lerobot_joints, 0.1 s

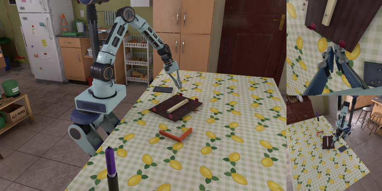R joints -71 31 -21 110 -23 27 149, 423 370 93, 44 0 -90, -87 -25 -42, 5. Torso joints 279. Base. Camera 677 -1083 726, -31 85 -43, 94 33 -3
{"j1.pos": -70.7, "j2.pos": 31.2, "j3.pos": -20.9, "j4.pos": 109.9, "j5.pos": -23.2, "j6.pos": 27.0, "j7.pos": 149.3, "grip.pos": 4, "t1.pos": 278.9, "forward.pos": 0.0, "left.pos": 0.0, "turn_left.pos": 0.0}

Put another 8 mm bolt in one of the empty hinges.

{"j1.pos": -55.4, "j2.pos": 30.4, "j3.pos": -12.7, "j4.pos": 107.1, "j5.pos": -11.0, "j6.pos": 28.0, "j7.pos": 141.6, "grip.pos": 0, "t1.pos": 278.8, "forward.pos": 0.1, "left.pos": 0.1, "turn_left.pos": 0.0}
